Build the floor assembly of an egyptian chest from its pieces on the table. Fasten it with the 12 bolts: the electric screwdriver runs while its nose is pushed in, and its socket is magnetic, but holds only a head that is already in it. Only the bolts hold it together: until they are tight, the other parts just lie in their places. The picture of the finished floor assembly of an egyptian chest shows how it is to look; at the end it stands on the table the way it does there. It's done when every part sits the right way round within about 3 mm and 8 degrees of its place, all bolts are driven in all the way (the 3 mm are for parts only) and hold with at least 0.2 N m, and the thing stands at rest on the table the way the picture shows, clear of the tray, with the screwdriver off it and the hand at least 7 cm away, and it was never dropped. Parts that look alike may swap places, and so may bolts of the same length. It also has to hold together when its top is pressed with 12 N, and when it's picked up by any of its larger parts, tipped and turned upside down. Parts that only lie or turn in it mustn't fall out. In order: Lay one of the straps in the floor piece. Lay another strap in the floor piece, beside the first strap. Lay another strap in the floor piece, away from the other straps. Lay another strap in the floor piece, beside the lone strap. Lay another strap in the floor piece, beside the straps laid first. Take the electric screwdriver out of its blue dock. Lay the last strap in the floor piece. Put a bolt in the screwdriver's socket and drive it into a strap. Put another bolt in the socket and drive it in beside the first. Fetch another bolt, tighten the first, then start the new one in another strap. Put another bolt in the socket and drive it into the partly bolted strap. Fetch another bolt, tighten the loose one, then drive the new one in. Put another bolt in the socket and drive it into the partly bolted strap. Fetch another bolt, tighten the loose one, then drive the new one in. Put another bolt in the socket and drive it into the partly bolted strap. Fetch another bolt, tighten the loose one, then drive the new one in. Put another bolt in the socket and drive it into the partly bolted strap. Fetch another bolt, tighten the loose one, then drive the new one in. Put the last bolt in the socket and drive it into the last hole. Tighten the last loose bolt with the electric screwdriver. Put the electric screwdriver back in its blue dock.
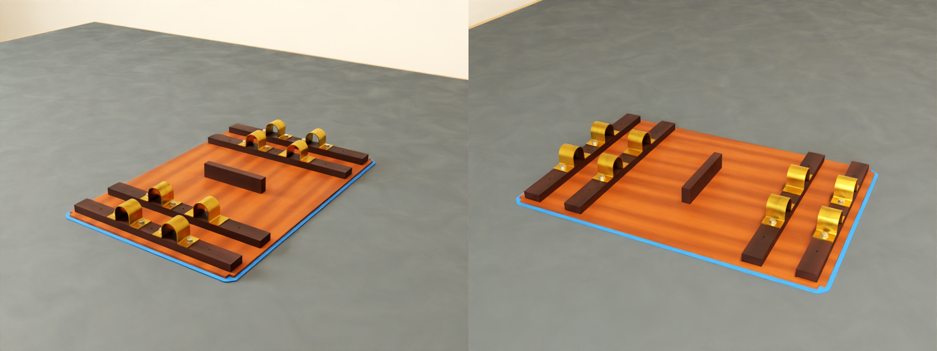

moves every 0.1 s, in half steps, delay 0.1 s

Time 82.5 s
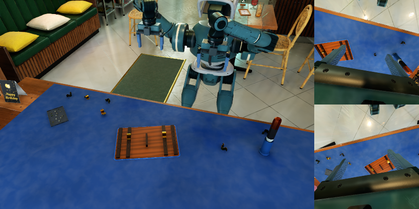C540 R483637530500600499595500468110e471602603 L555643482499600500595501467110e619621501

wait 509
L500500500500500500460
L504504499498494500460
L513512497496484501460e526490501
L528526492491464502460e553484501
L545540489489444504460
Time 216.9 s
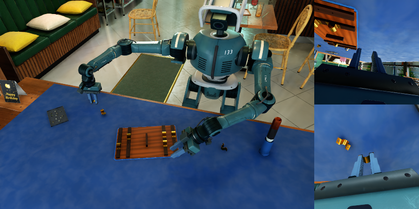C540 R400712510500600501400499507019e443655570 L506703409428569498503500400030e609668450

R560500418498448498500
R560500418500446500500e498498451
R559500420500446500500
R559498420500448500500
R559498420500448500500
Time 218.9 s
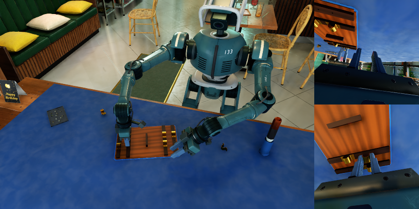C540 R453717436499600500505500400019e461660511 L506703409428569498503500400030e609667450

R500504500
R502502500
hold
hold
hold
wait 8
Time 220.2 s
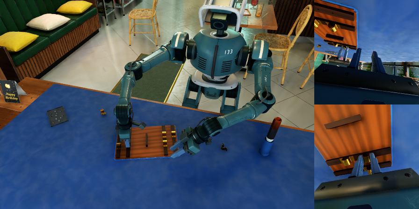C540 R453718436499600500505500400019e461661511 L506703409428569498503500400030e609667450

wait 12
R498504500
R498508500
R500508500
R500504500
R500502500
hold
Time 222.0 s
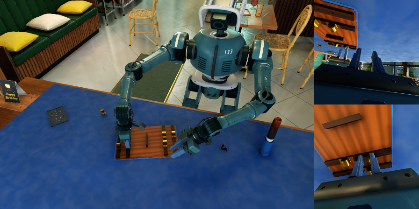C540 R453720436499600500505500400019e461662511 L506703409428569498503500400030e609667450

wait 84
R500502500500500500515 L504500503498502500500
L513500507493508496500
R500498500 L532500513484518491500
R500490500 L553498519471530484500
R502480500 L572500529463544480500
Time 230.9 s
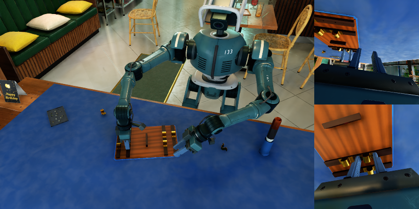C540 R453719436499600500505500400034e461661511 L512703412432574498489487401030e616666448

R504470499500502500500 L584500538458554475500
R516464499500512498500 L592500541457560473500
R535466497501526494500e501480494 L596498542459564471500
R558476496506544489500 L596498542461568472500
R583486495509562484500 L596498540465570472500
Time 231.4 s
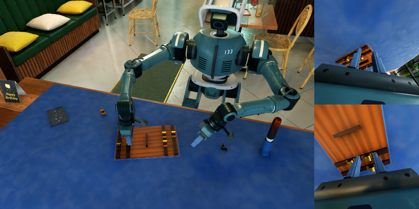C540 R458712436502600501490501400034e460658511 L535703421450586498439463430030e632661446

R599494494512574482500 L596500540469572471500
R604500493516578483500 L594500540473572472500
R604500491520580484500 L594498540477572473500
R608500491524580484500 L596498540479574471500
R606500493526578485500 L594496540483576472500
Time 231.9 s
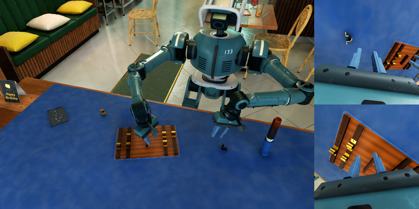C540 R486710434521597507429520432034e465659505 L561703433472596499404472495030e648655448

R606498493529578486500 L594496540488578471500
R606496493533578486500 L590496539492574472500
R608498491535576487500 L581498533495566476500
R606498491537574487500 L564498525500552482500
R606498491541574490500 L545498517501536486500
